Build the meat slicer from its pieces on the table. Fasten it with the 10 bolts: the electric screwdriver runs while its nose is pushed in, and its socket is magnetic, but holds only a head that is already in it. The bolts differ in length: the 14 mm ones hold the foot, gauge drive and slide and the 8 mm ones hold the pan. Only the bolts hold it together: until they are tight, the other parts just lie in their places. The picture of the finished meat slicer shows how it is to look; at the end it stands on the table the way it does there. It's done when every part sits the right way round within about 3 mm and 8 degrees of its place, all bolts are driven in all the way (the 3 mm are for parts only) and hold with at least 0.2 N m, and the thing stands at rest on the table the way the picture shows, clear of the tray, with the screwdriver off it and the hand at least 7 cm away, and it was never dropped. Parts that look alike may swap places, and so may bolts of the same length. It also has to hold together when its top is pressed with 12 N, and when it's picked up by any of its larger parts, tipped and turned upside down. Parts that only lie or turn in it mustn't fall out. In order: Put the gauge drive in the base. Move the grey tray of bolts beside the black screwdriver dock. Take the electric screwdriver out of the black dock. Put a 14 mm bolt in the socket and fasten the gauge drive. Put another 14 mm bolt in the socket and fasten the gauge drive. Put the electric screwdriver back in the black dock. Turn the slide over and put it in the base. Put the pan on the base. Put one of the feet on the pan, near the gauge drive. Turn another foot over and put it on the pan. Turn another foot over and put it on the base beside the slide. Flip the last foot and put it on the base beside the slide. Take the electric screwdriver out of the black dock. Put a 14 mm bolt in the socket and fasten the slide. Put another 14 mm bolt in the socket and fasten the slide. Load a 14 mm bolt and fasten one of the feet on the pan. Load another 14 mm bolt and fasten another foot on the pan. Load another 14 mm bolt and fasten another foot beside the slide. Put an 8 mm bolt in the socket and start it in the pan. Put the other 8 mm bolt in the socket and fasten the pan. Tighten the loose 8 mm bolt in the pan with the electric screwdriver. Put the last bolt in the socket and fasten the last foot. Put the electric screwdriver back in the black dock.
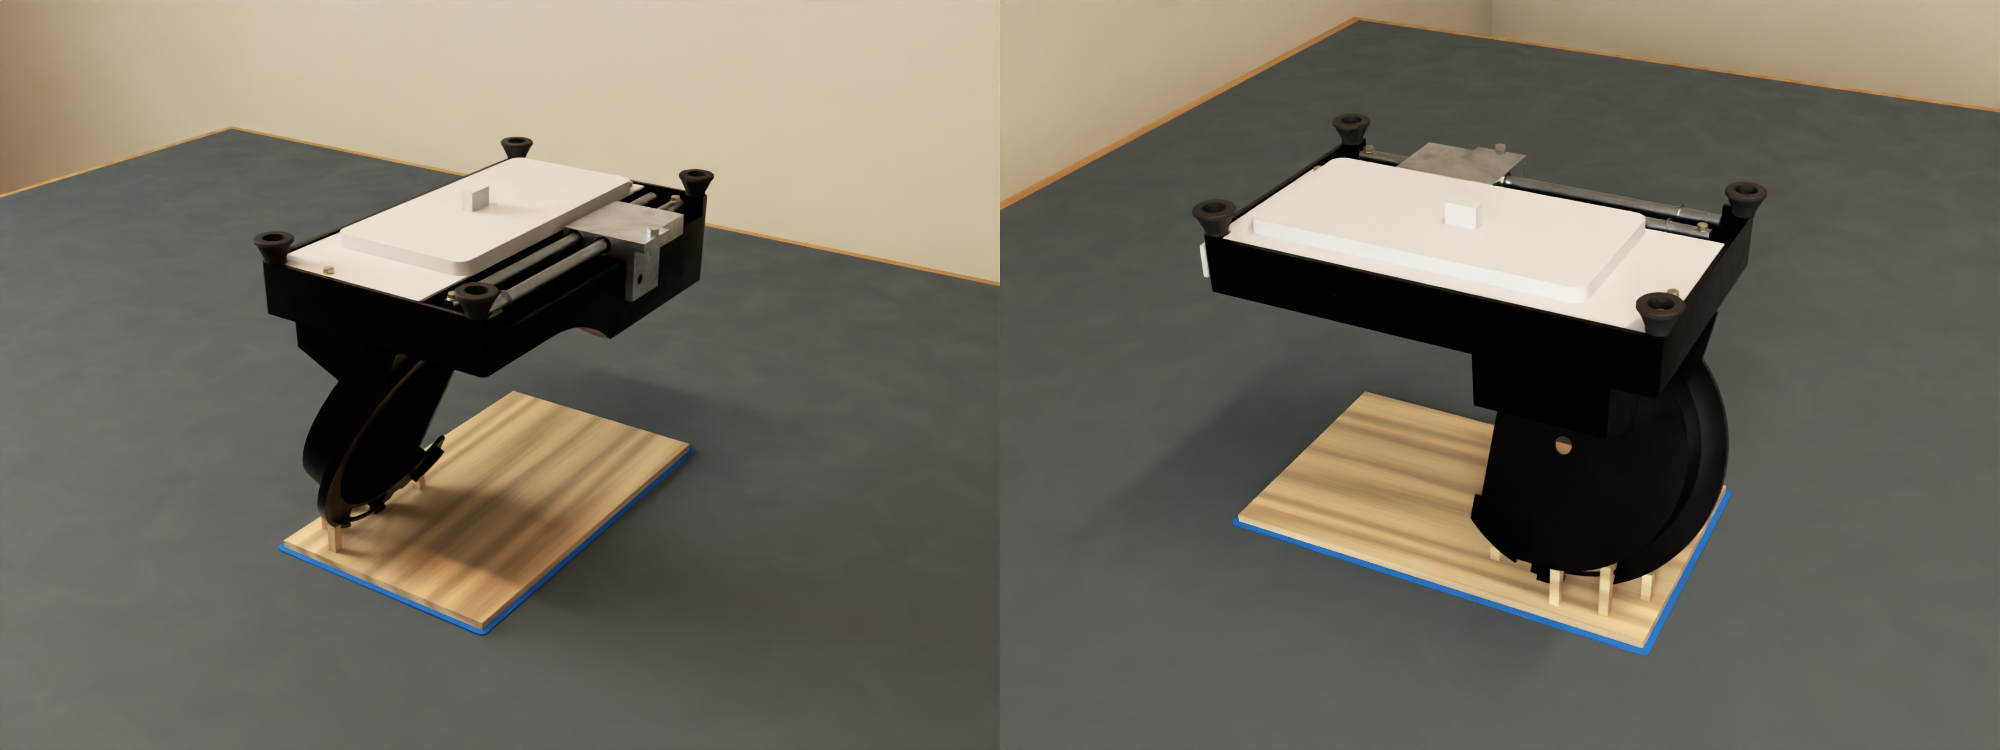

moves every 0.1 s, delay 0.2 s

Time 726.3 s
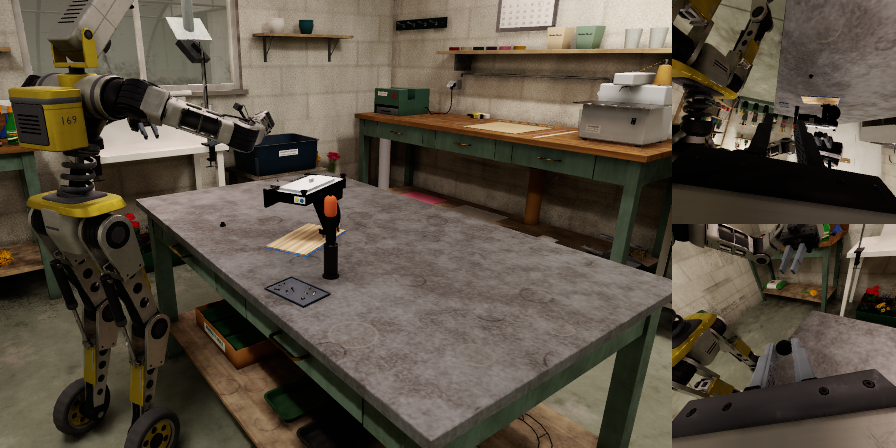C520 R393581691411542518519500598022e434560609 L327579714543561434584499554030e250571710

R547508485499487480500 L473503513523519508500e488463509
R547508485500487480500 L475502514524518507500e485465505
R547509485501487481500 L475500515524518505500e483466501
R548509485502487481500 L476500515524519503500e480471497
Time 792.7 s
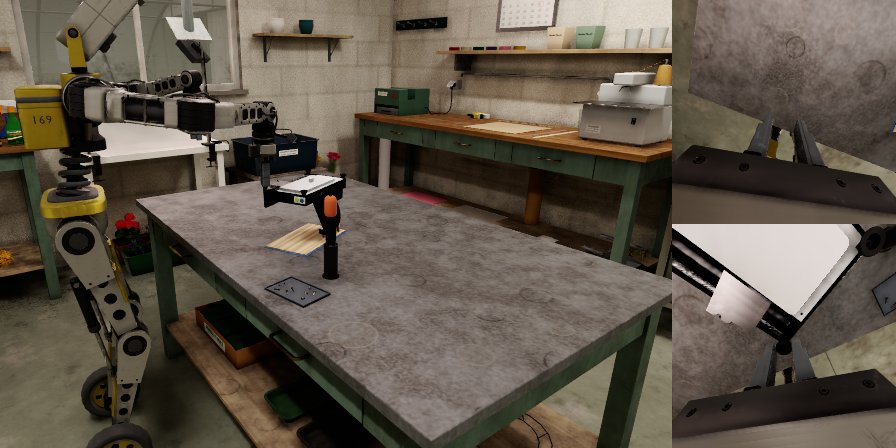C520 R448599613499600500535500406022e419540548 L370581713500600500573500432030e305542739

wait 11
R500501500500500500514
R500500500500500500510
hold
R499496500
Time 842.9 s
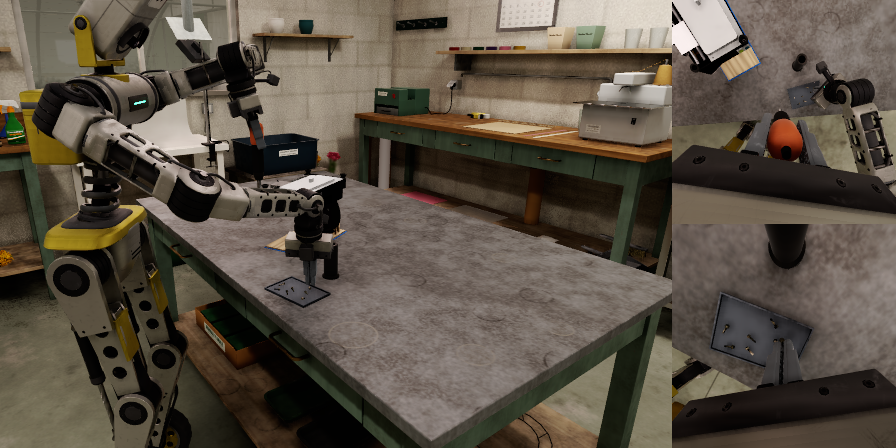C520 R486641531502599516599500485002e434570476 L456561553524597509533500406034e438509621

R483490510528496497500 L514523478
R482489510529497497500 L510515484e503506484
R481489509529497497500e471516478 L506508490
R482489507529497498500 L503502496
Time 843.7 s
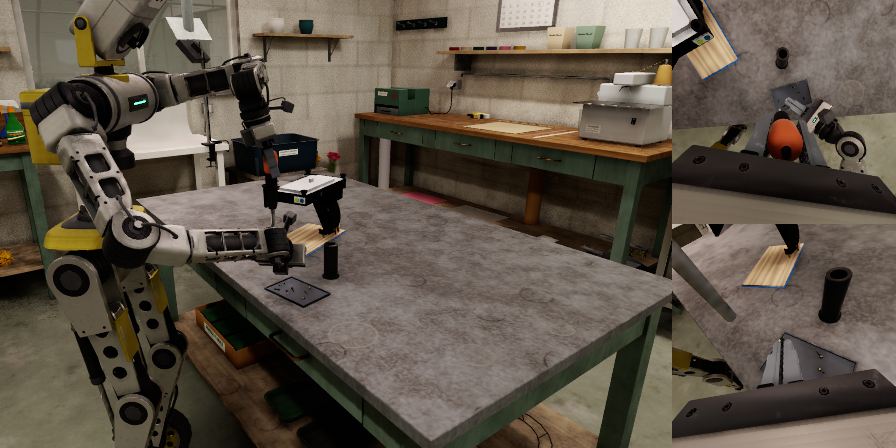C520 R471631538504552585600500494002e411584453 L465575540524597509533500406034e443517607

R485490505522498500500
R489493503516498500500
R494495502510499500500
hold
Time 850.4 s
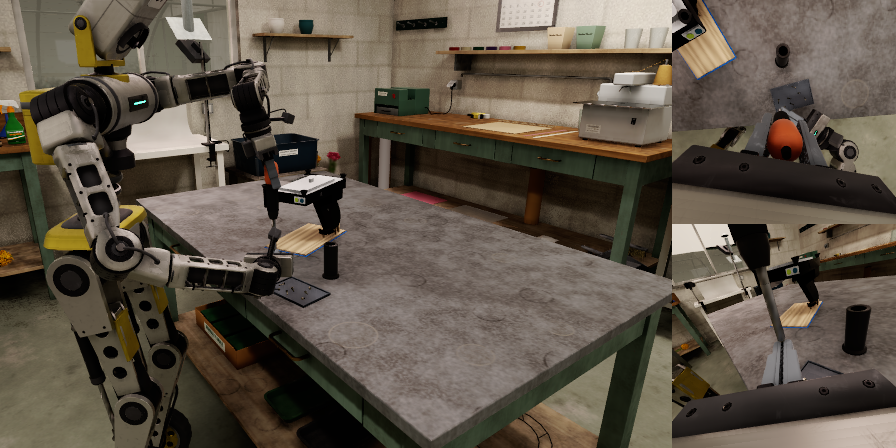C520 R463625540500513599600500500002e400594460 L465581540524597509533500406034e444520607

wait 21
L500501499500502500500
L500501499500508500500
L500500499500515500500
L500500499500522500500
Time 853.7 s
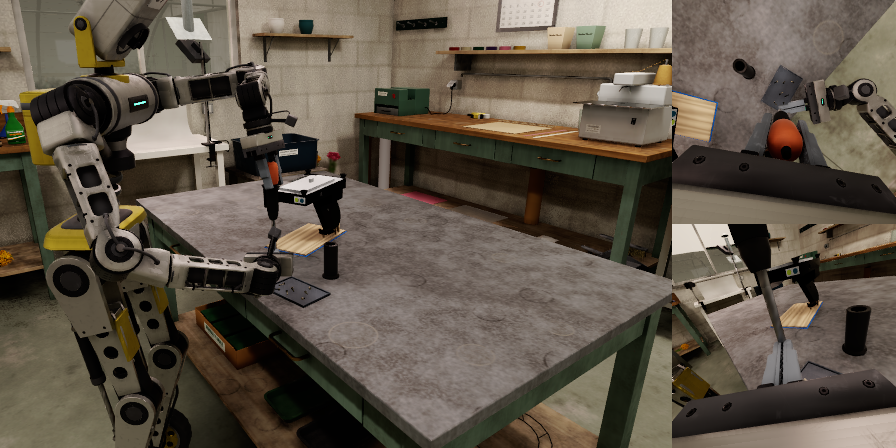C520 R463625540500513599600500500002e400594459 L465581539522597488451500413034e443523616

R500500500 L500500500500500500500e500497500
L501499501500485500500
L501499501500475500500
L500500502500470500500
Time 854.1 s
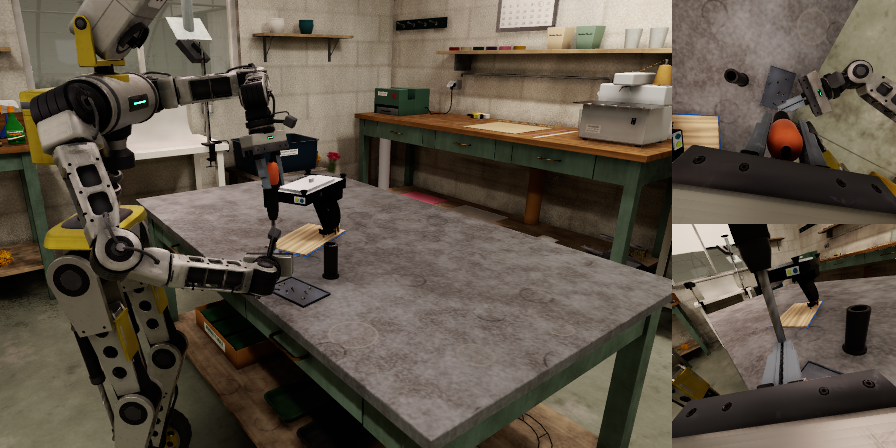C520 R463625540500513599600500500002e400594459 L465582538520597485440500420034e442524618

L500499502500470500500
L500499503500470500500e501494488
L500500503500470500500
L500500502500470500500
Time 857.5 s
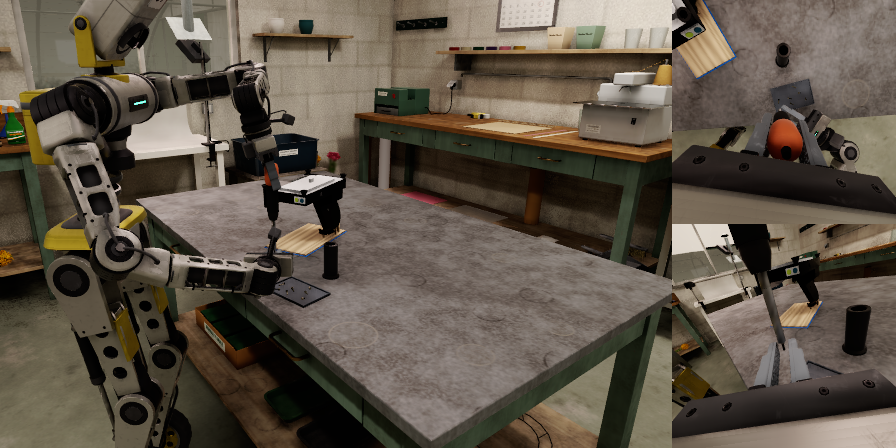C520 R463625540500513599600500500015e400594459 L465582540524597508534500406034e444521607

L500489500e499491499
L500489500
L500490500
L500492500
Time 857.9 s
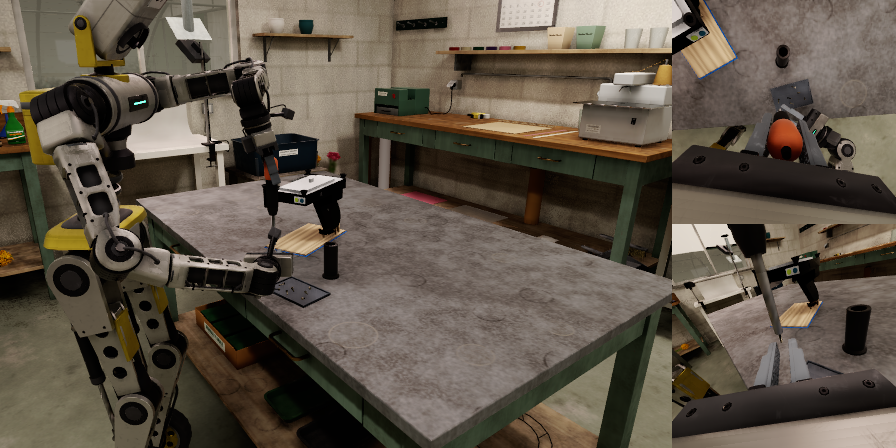C520 R463625540500513599600500500015e400594460 L465578540524597508534500406034e443519607

hold
hold
hold
hold
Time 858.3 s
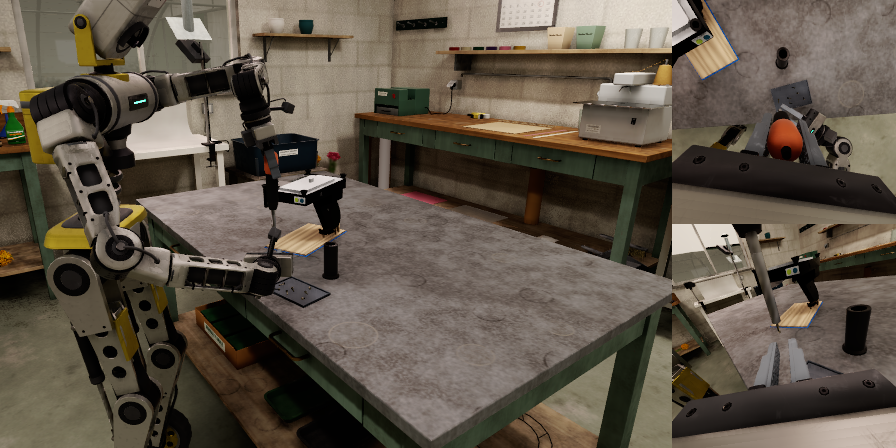C520 R463625540500513599600500500015e400593460 L465575540524597508534500406034e443517607

hold
hold
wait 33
R500500500499500500500 L500498501
R500500500497499500500 L500494504
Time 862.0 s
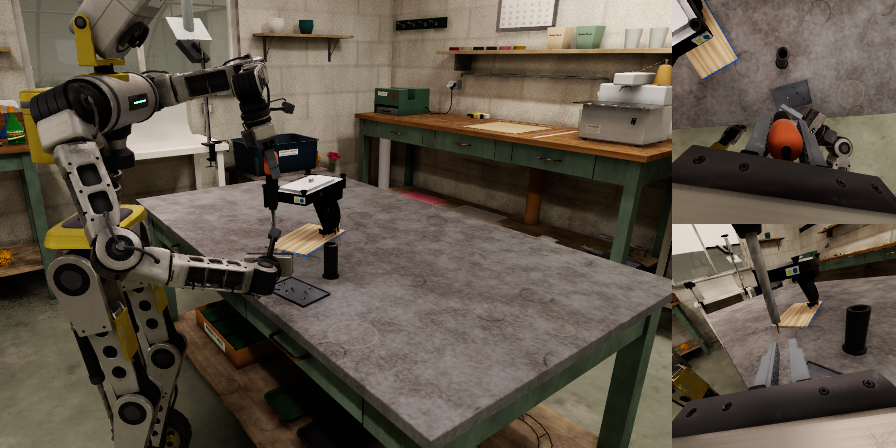C520 R463625540500513599600500500015e400593460 L465575540524597508534500406034e443517607

R501501500493498500503 L501489510
R503503500487497499500 L503483518
R505503499482496499494 L504477525
R506504498477494499500 L505474531
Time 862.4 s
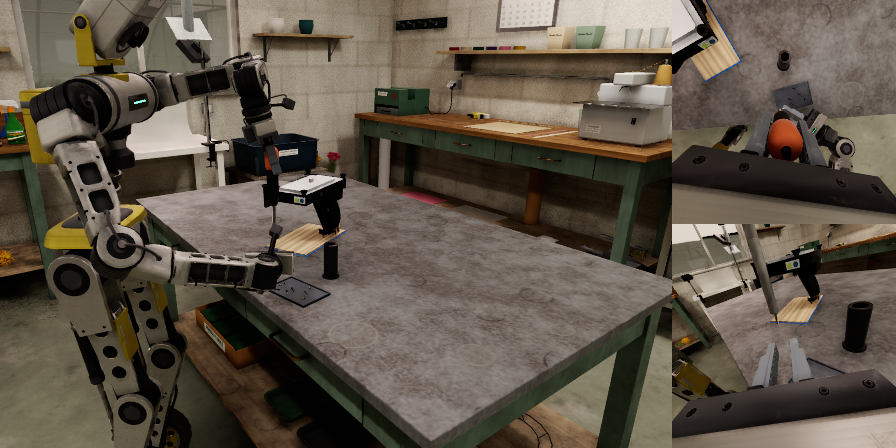C520 R464626540498521598600501502018e402592458 L466572543524597508534500406034e443516609

R506505497474493498500 L506474535
R507505496473494497500 L507475538
R508504496473494497500 L505478538e485491531
R508503495473494496500 L505479539
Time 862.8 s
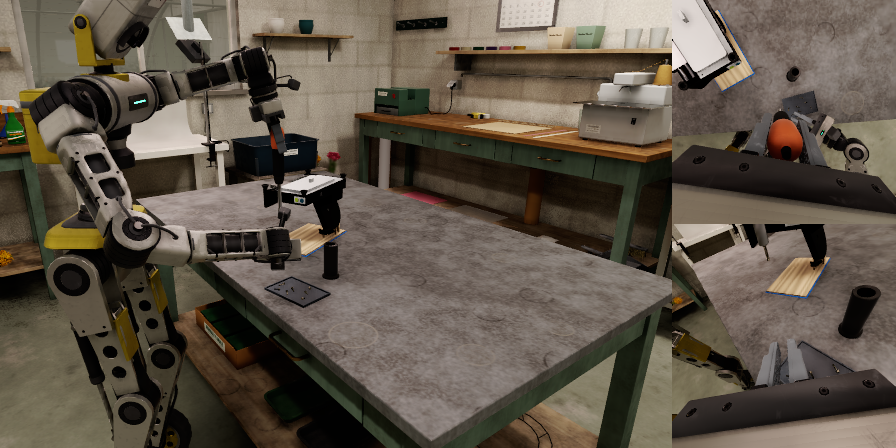C520 R466628539491554584599500511012e411584455 L468561558524597508534500406034e439513621

R508503495473493495503 L505480540
R509502495473493495500e528477516 L506482542
R509502494473494494495 L507483543
R509501494474494493500 L507484543
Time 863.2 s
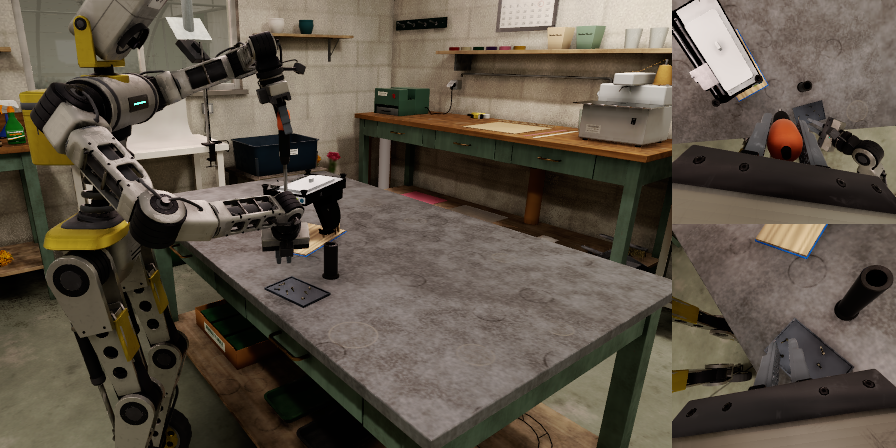C520 R470629537488584554598500521015e423576457 L470552575524597508534500406034e432510635

R509500494475494493500 L506486543
R508499494478494494500 L507488544e480501523
R507499496482495495500 L508489545
R505499497488497496500 L508491545
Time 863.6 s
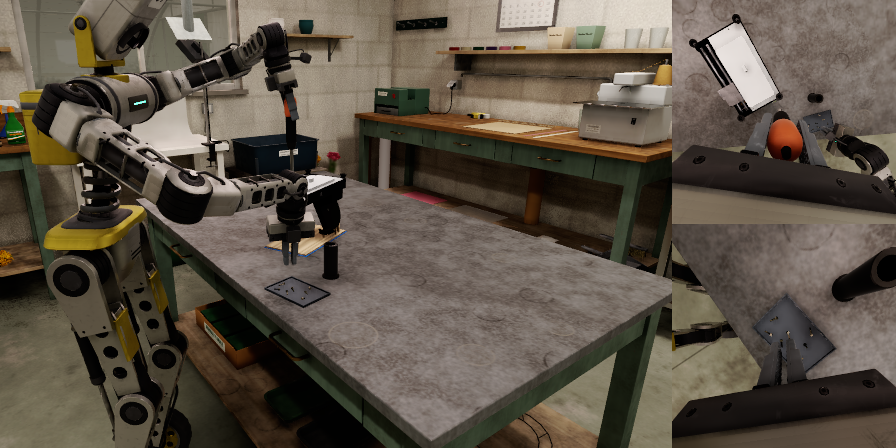C520 R474630534495598517595500530009e433567467 L473546595524597508534500406034e424511648

R502499499493499497500 L508492545
R501499499497499499500 L507493544
L506494543
R500500500500500500500 L506496544e484503512
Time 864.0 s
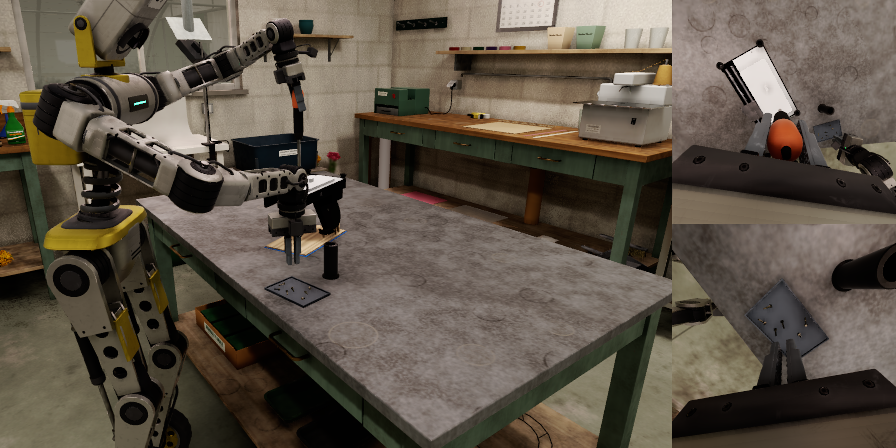C520 R476630533500600500594500534009e436564473 L477543615524597508534500406034e416513656

L507498546
L508499546
L508502545
L508505544
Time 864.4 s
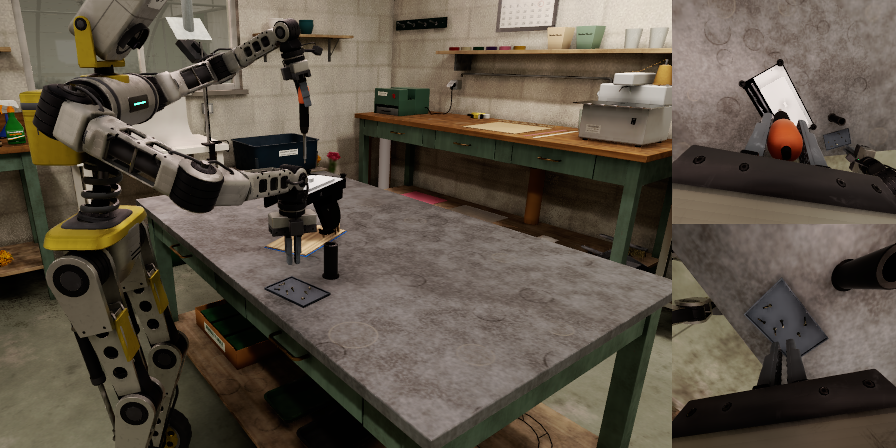C520 R476629533500600500594500534009e437564474 L480542635524597508534500406034e409515662

R499500500 L507509542
L506514537e493504505
L504516530
L502516519
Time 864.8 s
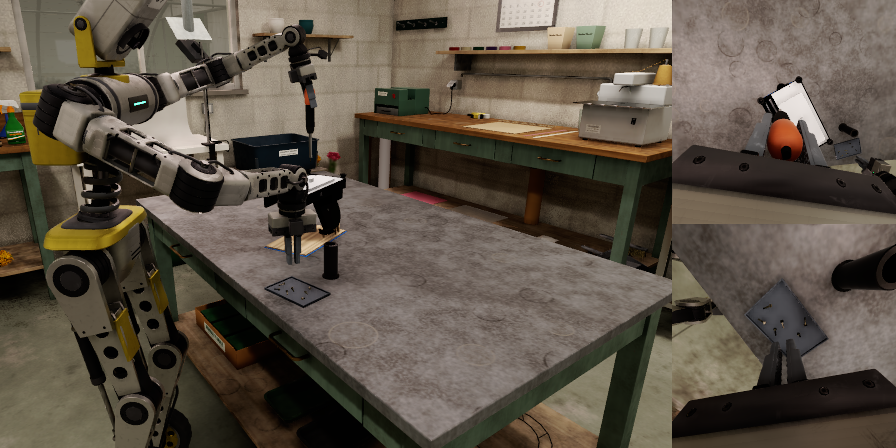C520 R476629533500600500594500534009e437564473 L484545654524597508534500406034e406518665

L501516510
L501511503
L500506500
L499502499
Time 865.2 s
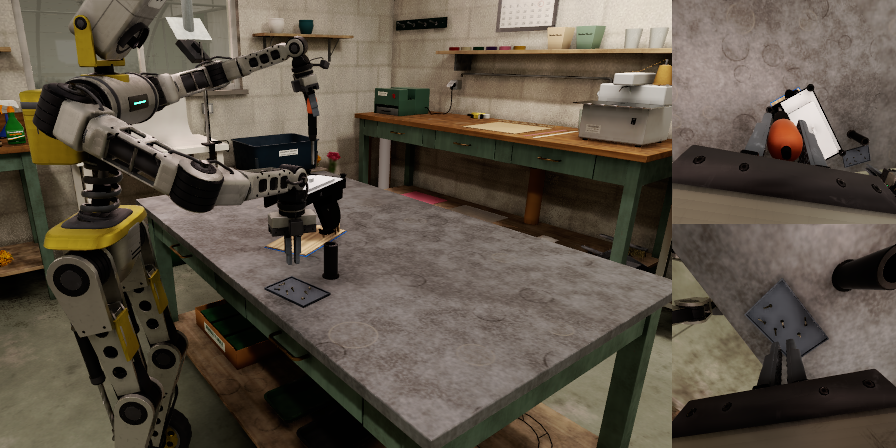C520 R476630533500600500594500534009e437564473 L485553662524597508534500406034e403521666

hold
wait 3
R500500500
hold
hold
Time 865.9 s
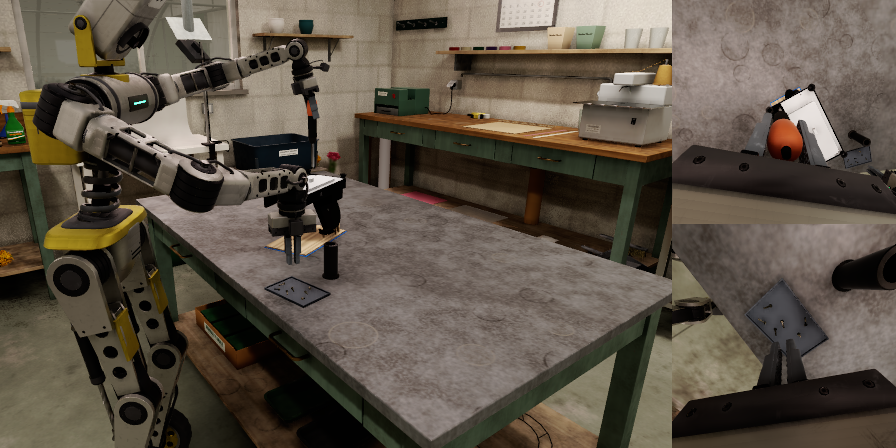C520 R476629533500600500594500534009e437564474 L485554662524597508534500406034e403521667

hold
hold
hold
hold
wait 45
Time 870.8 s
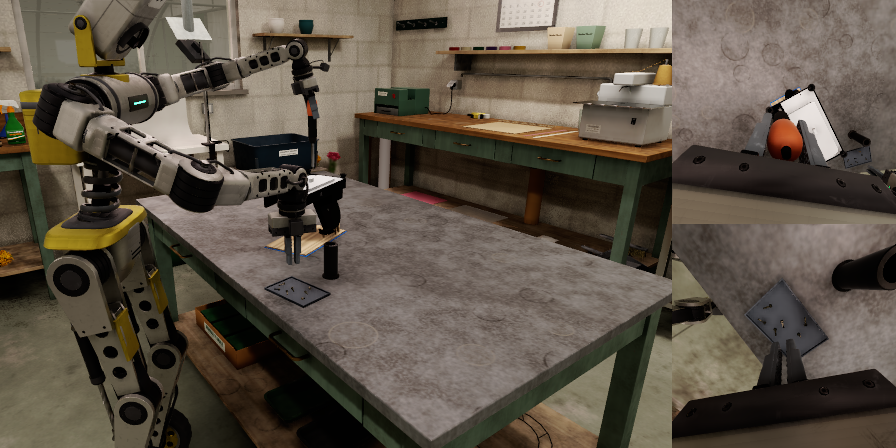C520 R476630533500600500594500534009e437564474 L485554662524597508534500406034e403521667

hold
hold
hold
hold
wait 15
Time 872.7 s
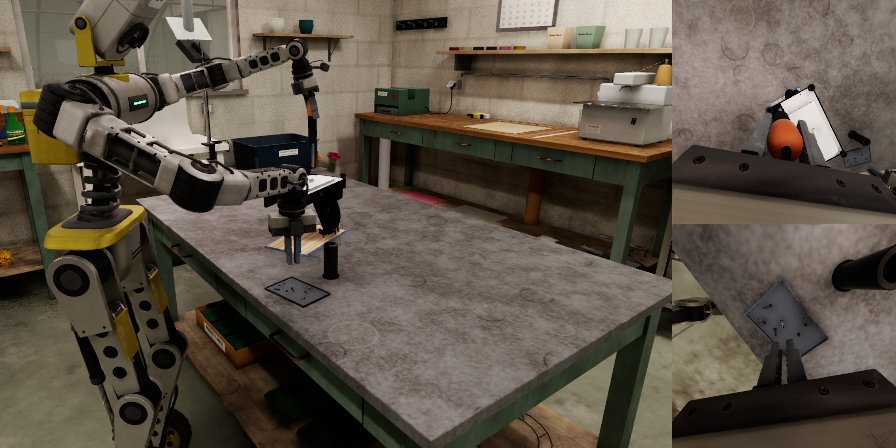C520 R476630533500600500594500534009e437564474 L485554662524597508534500406034e403521667

hold
hold
hold
hold
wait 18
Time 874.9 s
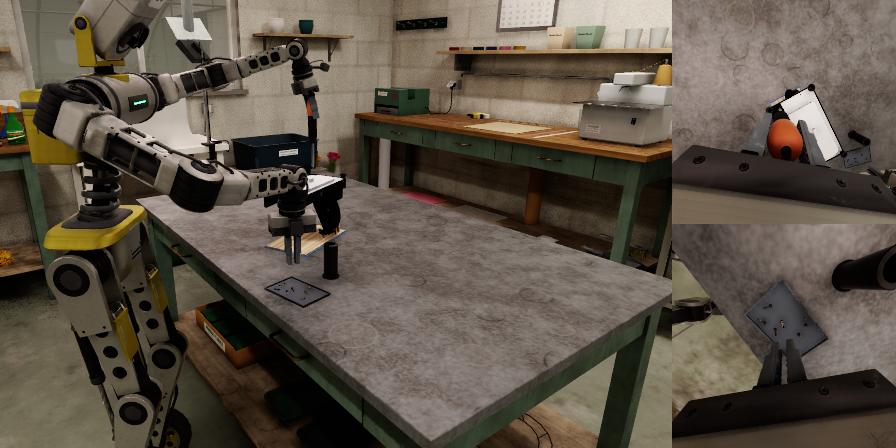C520 R476630533500600500594500534009e437564474 L485554662524597508534500406034e403521667

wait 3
R500506500 L499501500
R500513500 L499505499
R499522501 L499507499
R499530500 L499507500
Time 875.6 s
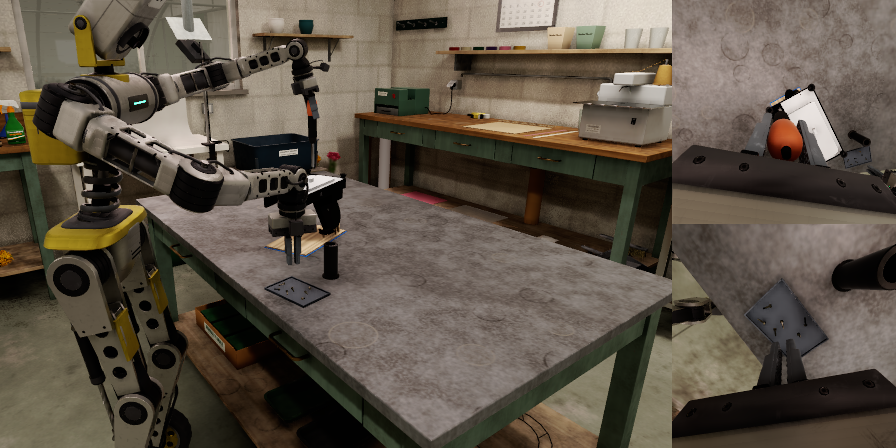C520 R476630533500600500594500534009e436565474 L484554662524597508534500406034e403522667

R499531500 L499505500
R500527500 L500503500
R501520500500499500500e499505507 L500502500
R501513499
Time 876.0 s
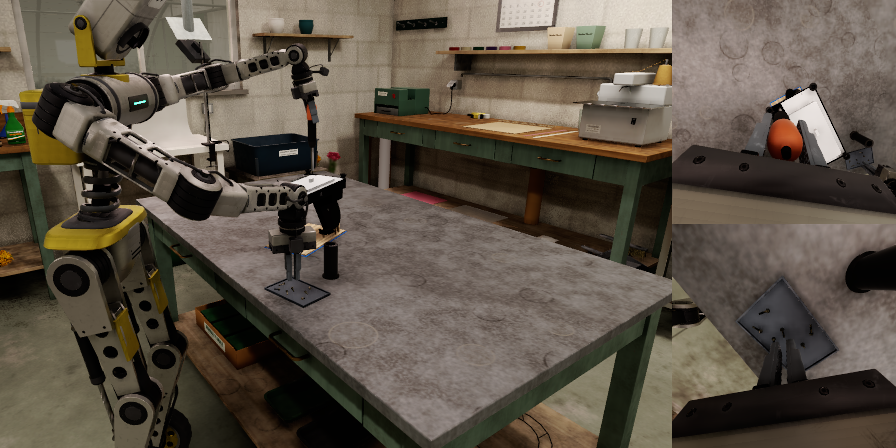C520 R475642534499600500594501534009e434570477 L484558662524597508534500406034e402523667

R501507500 L499501500
R500505500
R500503499 L500502500
hold
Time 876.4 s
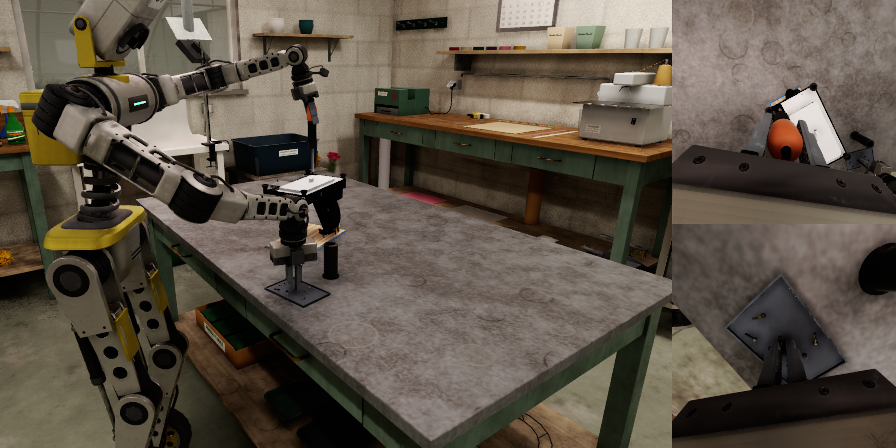C520 R476649534499600500594501535009e434572479 L484558662524597508534500406034e402523667

hold
R500501500500500500503
R500501500500501500503
R501501500500500500497
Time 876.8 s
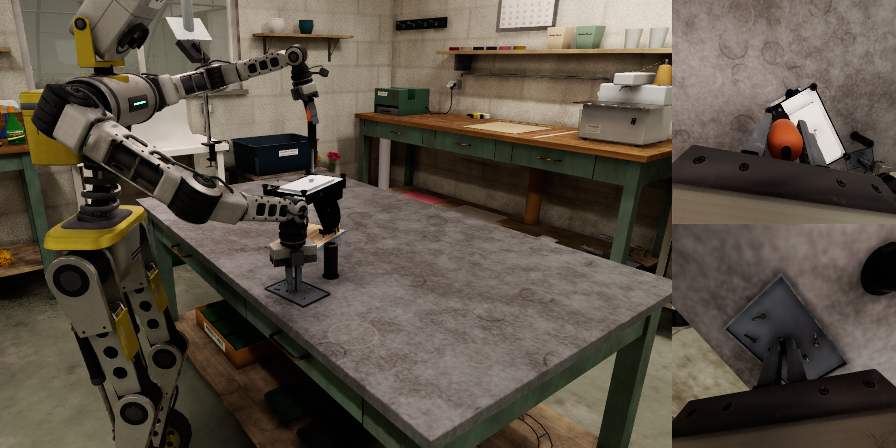C520 R476649533499600500594501535010e434572480 L484558662524597508534500406034e402523667

R501501500500500500500
R500501500
hold
hold
hold
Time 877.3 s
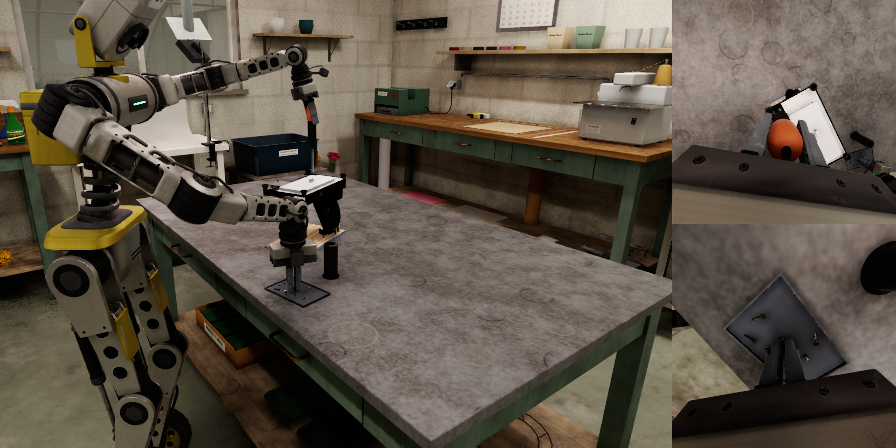C520 R476649533500600500594500534006e434572479 L484558662524597509534500406034e402523667

R500501500500500500504
R500501500500500500504
R500501501
R500501502500500500497
R500501503
hold
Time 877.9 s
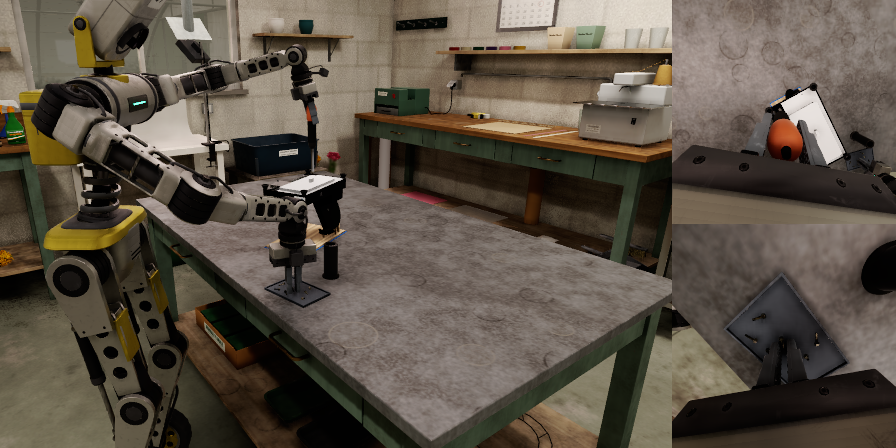C520 R475649533500600500594500534010e434572479 L484558661524597509534500406034e402523667

hold
R499501502501500501495
hold
R500501501500500500500
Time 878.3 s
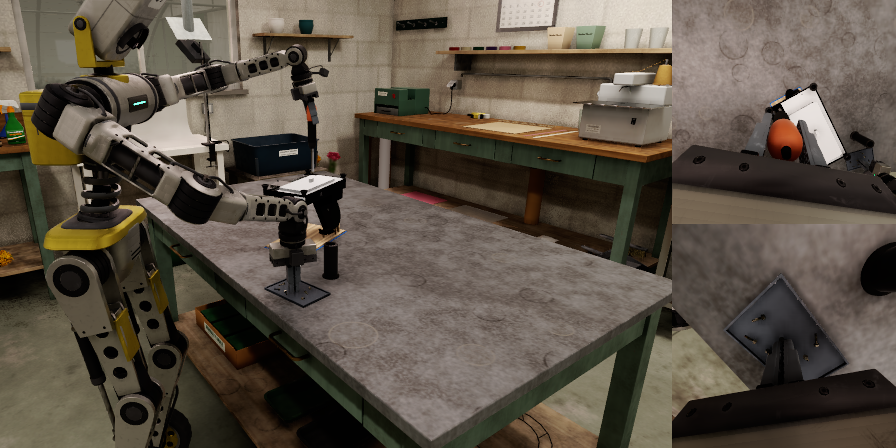C520 R475649534500600500594500534003e434572480 L484558661524597509534500406034e402523667

hold
hold
hold
hold
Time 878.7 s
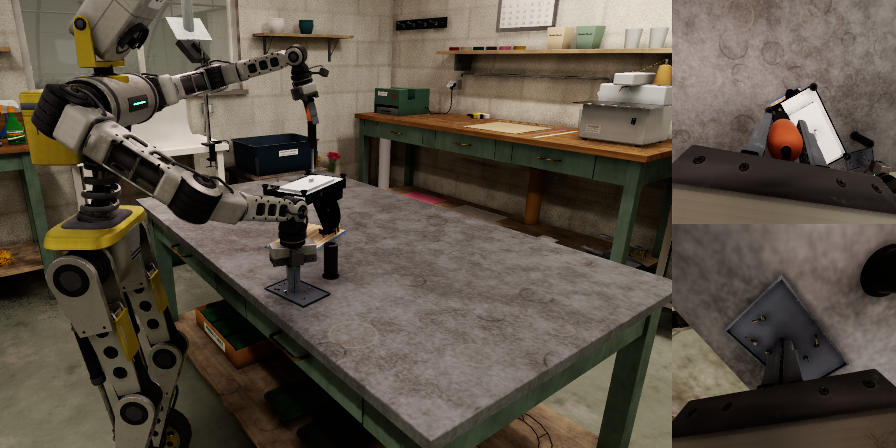C520 R475649534499600500594501534002e434572480 L484558662524597509534500406034e402523667

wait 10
L500501500
L500500500
L499498500
L499497500
L500496500
L501498499
L500500499
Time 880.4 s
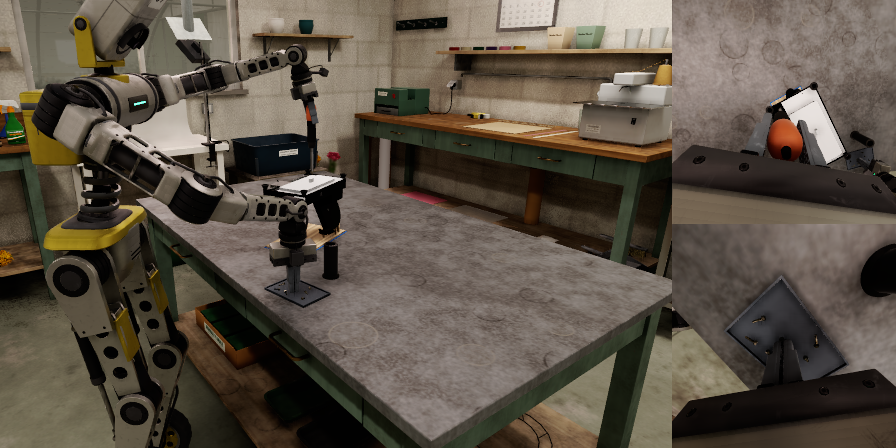C520 R475649534499600500594501534002e434572480 L484558662524597508534500406034e402523667

L500502500
L500502500
L500501500
L500501500
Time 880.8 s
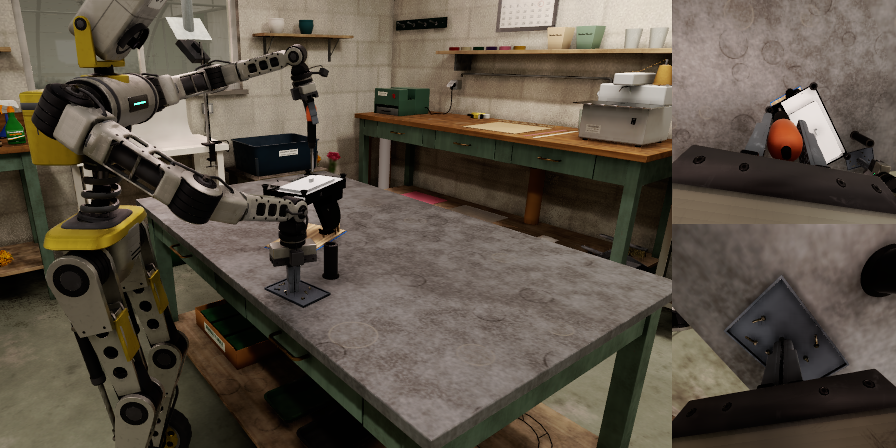C520 R475649534499600500594501534002e434572480 L484558661524597508534500406034e402523667

hold
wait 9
L500500500
L500501500
L500502500
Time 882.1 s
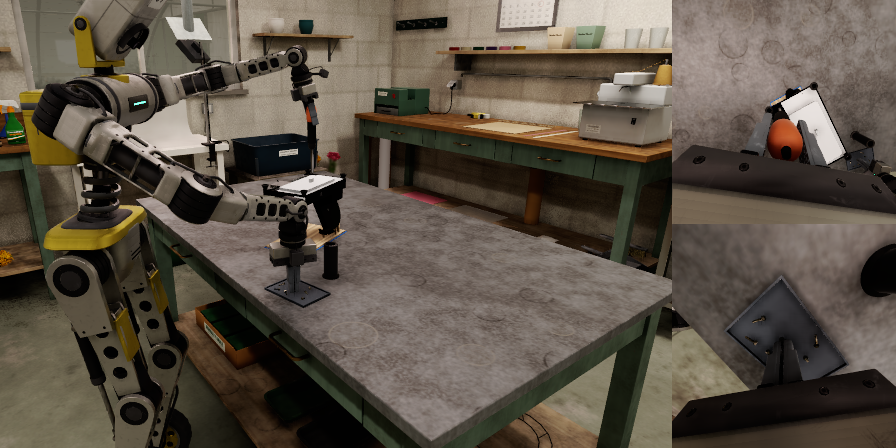C520 R475649534499600500594501534002e434572480 L484559661524597508534500406034e402524667

L500502499
L500502499
L500501500
hold
